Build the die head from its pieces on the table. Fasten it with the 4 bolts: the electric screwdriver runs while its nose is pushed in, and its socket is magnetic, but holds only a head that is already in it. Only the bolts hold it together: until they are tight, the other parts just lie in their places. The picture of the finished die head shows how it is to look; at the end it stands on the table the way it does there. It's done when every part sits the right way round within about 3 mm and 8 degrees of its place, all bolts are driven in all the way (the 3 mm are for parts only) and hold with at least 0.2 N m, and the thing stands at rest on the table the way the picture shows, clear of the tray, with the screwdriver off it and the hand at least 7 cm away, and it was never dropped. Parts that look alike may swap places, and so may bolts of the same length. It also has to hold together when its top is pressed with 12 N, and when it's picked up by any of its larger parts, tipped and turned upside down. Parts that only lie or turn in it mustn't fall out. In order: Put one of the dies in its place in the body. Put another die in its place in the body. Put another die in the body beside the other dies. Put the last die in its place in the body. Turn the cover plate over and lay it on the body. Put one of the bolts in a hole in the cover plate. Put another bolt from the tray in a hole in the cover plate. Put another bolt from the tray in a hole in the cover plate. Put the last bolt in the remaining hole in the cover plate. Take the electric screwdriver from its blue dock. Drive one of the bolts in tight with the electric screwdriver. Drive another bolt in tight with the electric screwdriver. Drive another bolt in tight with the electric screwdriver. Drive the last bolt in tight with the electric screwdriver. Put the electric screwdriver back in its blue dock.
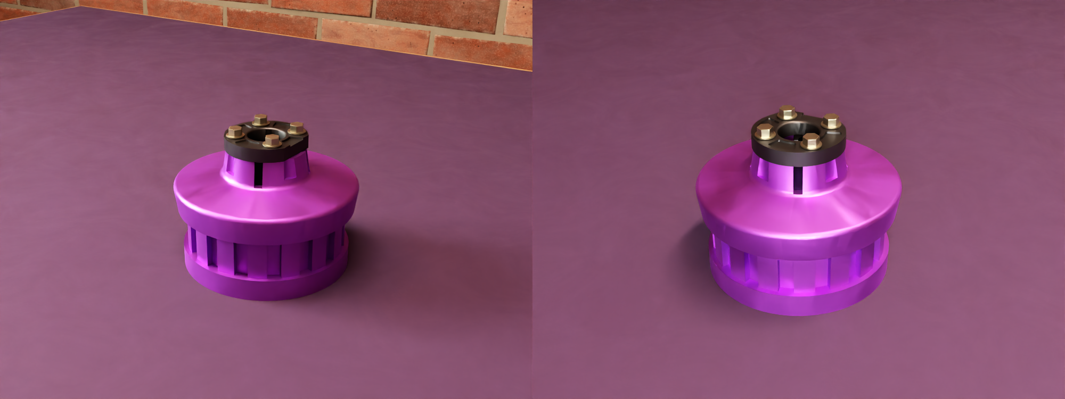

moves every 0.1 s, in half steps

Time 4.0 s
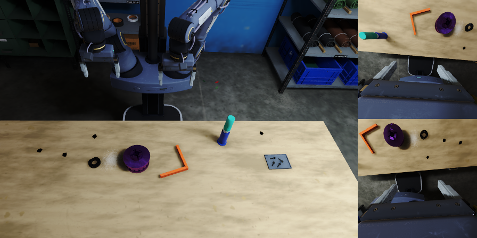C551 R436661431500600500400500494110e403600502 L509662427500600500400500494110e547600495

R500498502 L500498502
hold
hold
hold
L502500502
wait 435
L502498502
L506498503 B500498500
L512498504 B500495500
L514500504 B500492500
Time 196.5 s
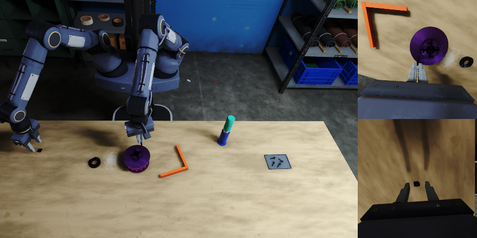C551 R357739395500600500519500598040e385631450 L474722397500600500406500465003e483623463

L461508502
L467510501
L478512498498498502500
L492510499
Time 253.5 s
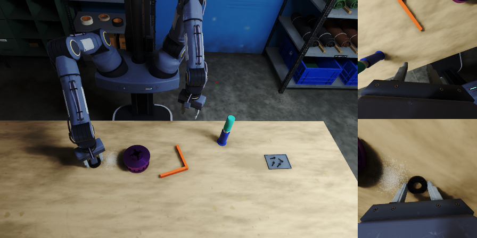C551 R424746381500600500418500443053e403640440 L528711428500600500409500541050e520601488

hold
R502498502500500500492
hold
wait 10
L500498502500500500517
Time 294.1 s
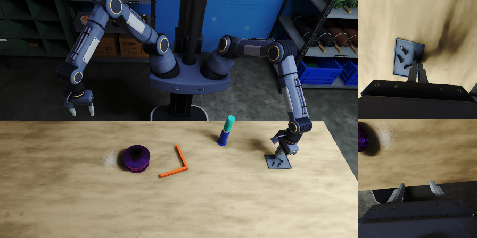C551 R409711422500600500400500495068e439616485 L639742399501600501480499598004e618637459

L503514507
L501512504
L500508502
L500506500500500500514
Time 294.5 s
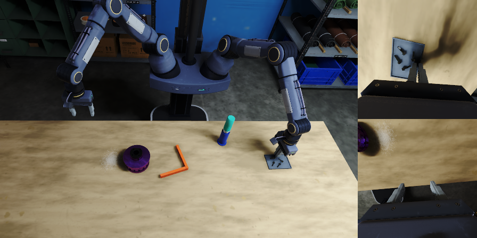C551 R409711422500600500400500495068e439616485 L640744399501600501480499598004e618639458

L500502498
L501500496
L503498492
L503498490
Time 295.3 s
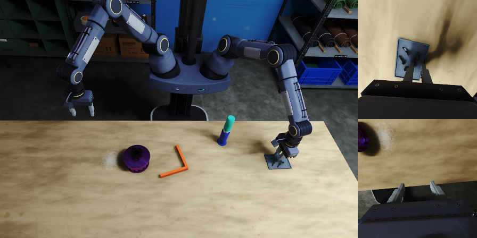C551 R409711422500600500400500495068e439616485 L640744396501600501480499598018e618641457

hold
hold
hold
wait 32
L500500502500500502496
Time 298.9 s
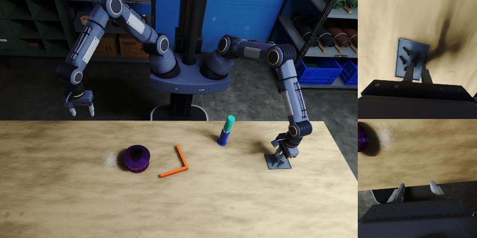C551 R409711422500600500400500495068e439616485 L640744396501600501480499598018e618641457

hold
hold
L498498502500500500506
hold
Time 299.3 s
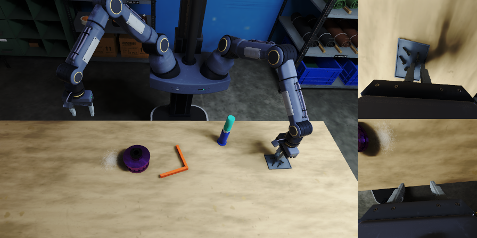C551 R409711422500600500400500495068e439616485 L640744396500600501480499598014e618641457

hold
hold
L500500500
L496500499
L494500501
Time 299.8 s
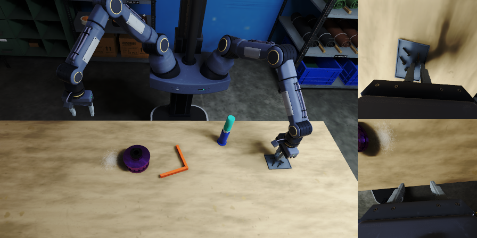C551 R409711422500600500400500495068e439616485 L640744396500600501480499598014e618641457

L494500501
L496500501
hold
L498502502
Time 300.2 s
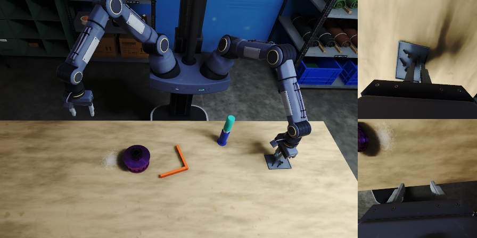C551 R409711422500600500400500495068e439616485 L639744396500600501480499598014e618641457

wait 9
L502502502
L502504502
hold
L501506504
L501506504500500500500
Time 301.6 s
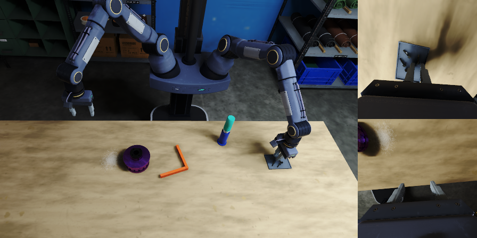C551 R409711422500600500400500495068e439616485 L638744396500600500480500598014e618641456

hold
hold
L501506504502500500486
hold
hold
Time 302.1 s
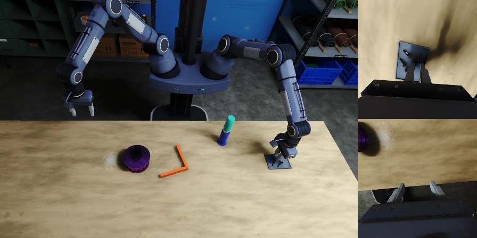C551 R409711422500600500400500495068e439616485 L638744395501600500480500598012e617641456

hold
hold
hold
hold
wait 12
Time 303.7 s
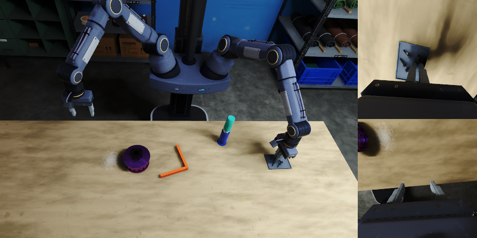C551 R409711422500600500400500495068e439616485 L638744395501600500480500598007e617641456

L499498504
L499486504
L500462500
L502438498
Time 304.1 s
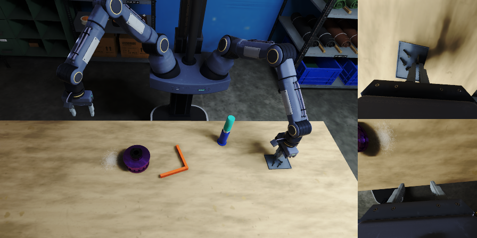C551 R410711422500600500400500495068e439616485 L638741396501600501480499598007e617639457

L500418500
L496406501500498502500
L482408501499490506500
L464424499498480510500
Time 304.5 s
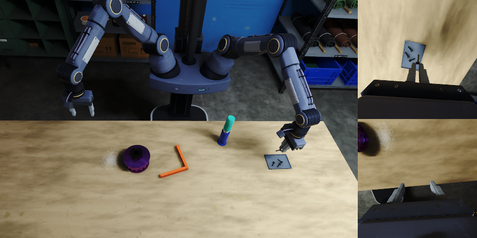C551 R409711422500600500400500495068e439616485 L637724395499600500478499597007e616631462

L434446496500464516500e474474510
L408466494501452522500
L390482493504444527500
L382486492508438529500
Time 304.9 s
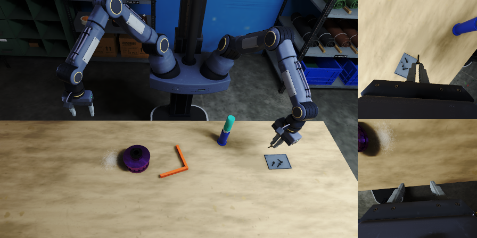C551 R409711422500600500400500495068e439616485 L620716394485599498449494586007e611626464

L380488494509436532500
L380488494513436532500
L381488496517436533500
L381490496519440533500
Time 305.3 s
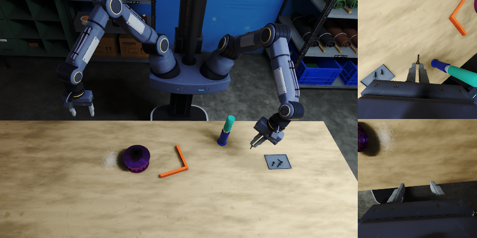C551 R409711422500600500400500495068e439616485 L595713392465594496420473554007e606623464

L384492494521442534500
L380490492525442534500
L384486488529444535500
L387482487531446535500e470508485
